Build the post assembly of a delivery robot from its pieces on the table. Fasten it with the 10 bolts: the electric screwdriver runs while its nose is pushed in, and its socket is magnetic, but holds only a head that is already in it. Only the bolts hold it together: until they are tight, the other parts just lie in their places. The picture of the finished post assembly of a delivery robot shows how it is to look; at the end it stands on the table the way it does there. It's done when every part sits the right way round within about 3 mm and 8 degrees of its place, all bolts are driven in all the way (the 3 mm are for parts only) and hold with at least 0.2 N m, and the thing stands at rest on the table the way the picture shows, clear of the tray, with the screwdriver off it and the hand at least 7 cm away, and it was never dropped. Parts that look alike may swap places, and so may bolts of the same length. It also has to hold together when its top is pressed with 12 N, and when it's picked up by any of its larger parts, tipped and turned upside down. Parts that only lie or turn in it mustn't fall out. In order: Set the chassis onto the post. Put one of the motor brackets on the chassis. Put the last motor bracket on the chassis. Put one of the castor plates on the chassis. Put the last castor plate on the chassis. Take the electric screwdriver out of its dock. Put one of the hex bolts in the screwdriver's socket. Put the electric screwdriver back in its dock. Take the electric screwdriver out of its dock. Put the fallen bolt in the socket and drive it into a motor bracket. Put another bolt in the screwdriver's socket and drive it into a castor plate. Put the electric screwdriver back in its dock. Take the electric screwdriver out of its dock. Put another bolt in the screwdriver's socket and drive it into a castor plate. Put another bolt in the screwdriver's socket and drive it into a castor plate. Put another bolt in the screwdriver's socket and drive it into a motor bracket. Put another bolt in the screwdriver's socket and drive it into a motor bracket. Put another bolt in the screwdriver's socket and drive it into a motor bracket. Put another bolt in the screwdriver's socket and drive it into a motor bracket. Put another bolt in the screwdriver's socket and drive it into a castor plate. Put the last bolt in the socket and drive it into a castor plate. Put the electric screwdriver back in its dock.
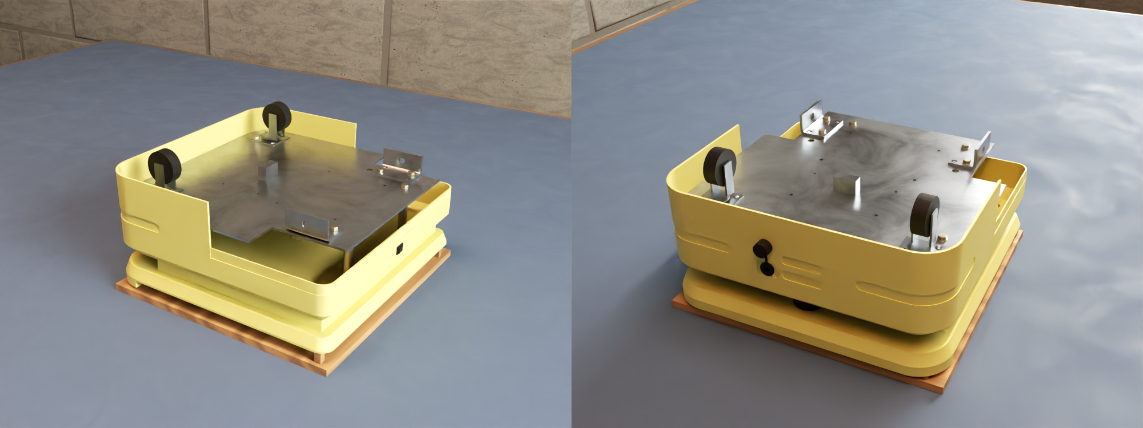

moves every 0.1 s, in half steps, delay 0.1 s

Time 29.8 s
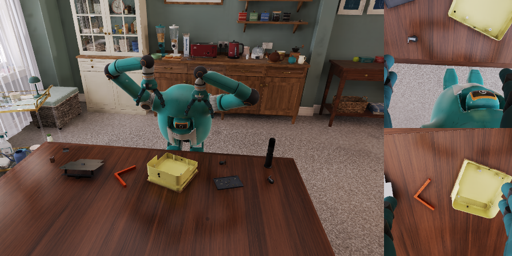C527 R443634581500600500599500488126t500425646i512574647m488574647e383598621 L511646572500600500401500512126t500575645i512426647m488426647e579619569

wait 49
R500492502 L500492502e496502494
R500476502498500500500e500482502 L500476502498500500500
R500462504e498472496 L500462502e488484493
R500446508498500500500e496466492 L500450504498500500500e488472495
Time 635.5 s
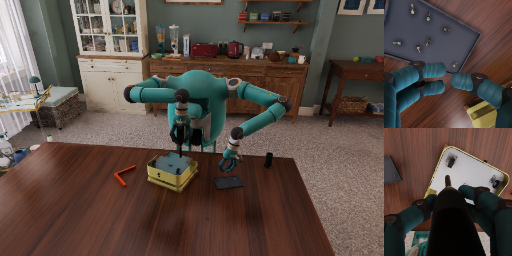C527 R485661523497600502400497501022t500480646i512520646m488519647e424612559 L548715532482598494421482442005t500512629i512490631m488489630e623628565

R468550472 L521528498510482472500
R484546486 L511514499505490484500
R495540496
R502530499
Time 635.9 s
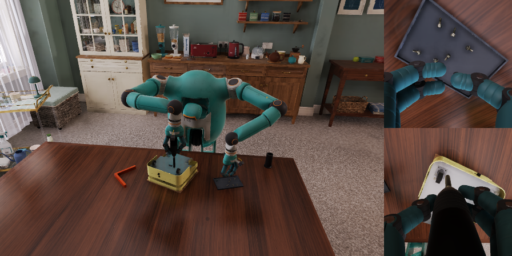C527 R479672518496600502400496501022t500480646i512520646m488519647e420618560 L552721531500600500427500431005t500512629i512490631m488489630e615631558

R503518501
R501508502
hold
hold
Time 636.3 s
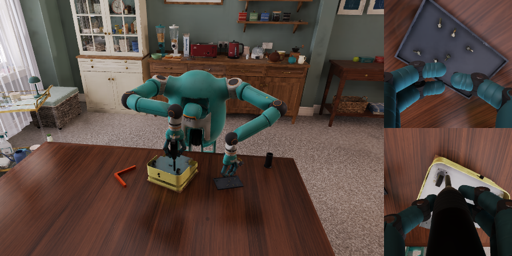C527 R479676518496600501400496501022t500480646i512520646m488519647e420621560 L552721531500600500427500432005t500512629i512490631m488489630e615631558

hold
hold
hold
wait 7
R502502499
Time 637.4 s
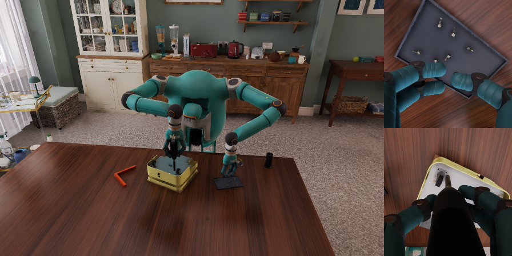C527 R479676518496600501400496501022t500480646i512520646m488519647e420621560 L552721531500600500427500432005t500512629i512490631m488489630e615631558

R502510499
R503516496
R503518496
R502514499
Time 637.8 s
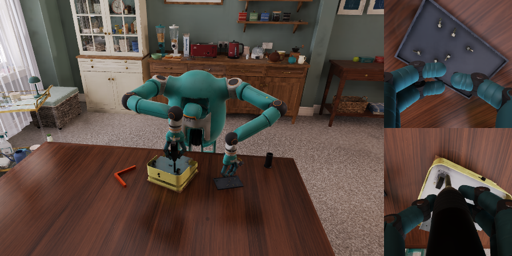C527 R479679517496600501400496501022t500480646i512520646m488519647e421622560 L552721531500600500427500432005t500512629i512490631m488489630e615631558

R500508500
R502504499
hold
hold
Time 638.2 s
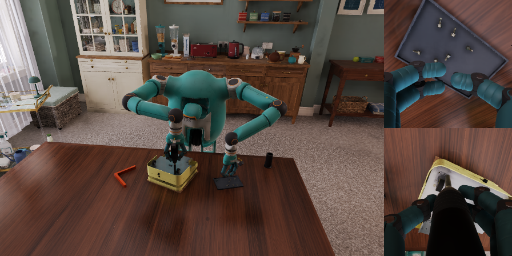C527 R480682517496600501400496501022t500480646i512520646m488519647e421623560 L552721531500600500427500432005t500512629i512490631m488489630e615631558

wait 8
R499498503
hold
R498498501
hold
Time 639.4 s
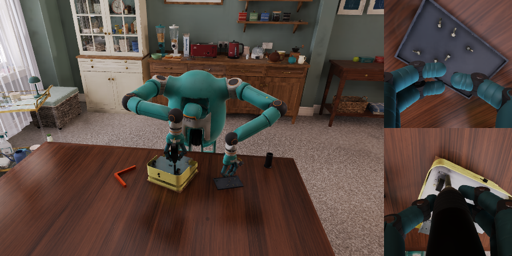C527 R480682517496600501400496501022t500480646i512520646m488519647e421624560 L552721531500600500427500432005t500512629i512490631m488489630e615631558

hold
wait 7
R501502502
R501506502
hold
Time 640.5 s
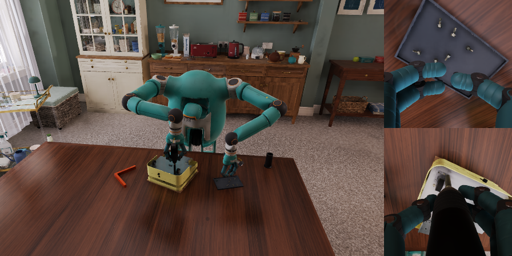C527 R479682517496600501400496501022t500480646i512520646m488519647e421624560 L552721531500600500427500432005t500512629i512490631m488489630e615631558

hold
hold
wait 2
R500502500
R500508500
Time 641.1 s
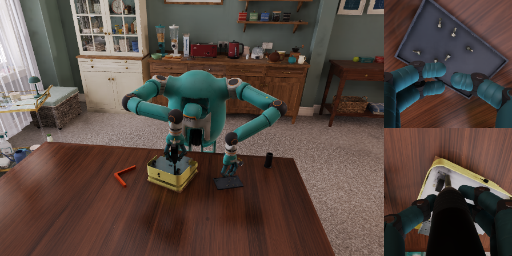C527 R479683517496600501400496501022t500480646i512520646m488519647e421624560 L552721531500600500427500432005t500512629i512490631m488489630e615631558

R500510500
R498510501
R498512501
hold
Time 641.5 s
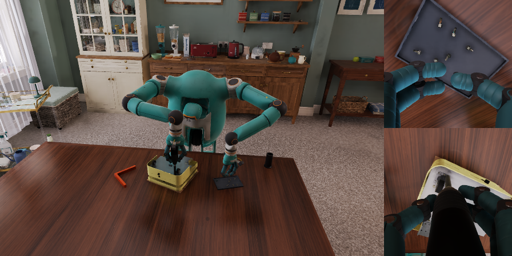C527 R480684517496600501400496501022t500480646i512520646m488519647e421625560 L552721532500600500427500432005t500512629i512490631m488489630e615631558

R498508501
R498510501
hold
R499508503
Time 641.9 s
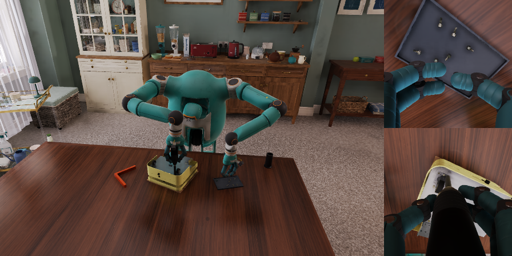C527 R480684517497600501400497501022t500480646i512520646m488519647e421625560 L552721532500600500427500432005t500512629i512490631m488489630e615631558

hold
R498508501
hold
R498510501
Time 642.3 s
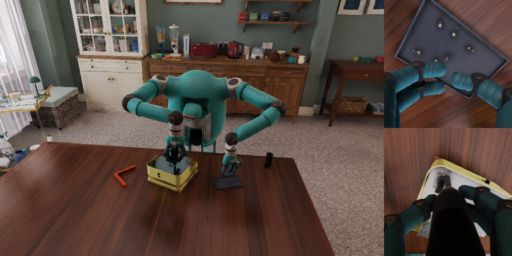C527 R480685517496600501400496501022t500480646i512520646m488519647e420625560 L552721532500600500427500432005t500512629i512490631m488489630e615631558

hold
hold
hold
hold
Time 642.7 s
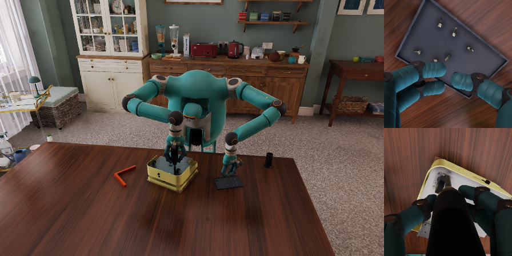C527 R480685517497600501400496501022t500480646i512520646m488519647e420625560 L552721532500600500427500432005t500512629i512490631m488489630e615631558

R498510501
hold
hold
hold
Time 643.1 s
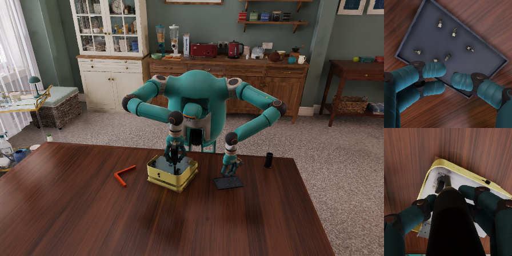C527 R480685517497600501400497501022t500480646i512520646m488519647e420625560 L552721532500600500427500432005t500512629i512490631m488489630e615631558

R499510503
R499510503500500500500
R498510501
R498510501
